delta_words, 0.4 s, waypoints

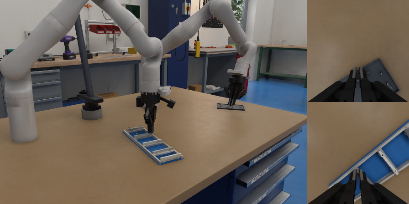R -7 360 951, 1 100 0, -22 1 -98, 6. L 436 362 1356, -29 90 -33, -76 0 65, 6. Camera 408, 0 26 96, 100 -1 0

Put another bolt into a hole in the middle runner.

R close 6 L right 5 down 10 away 7 open 2
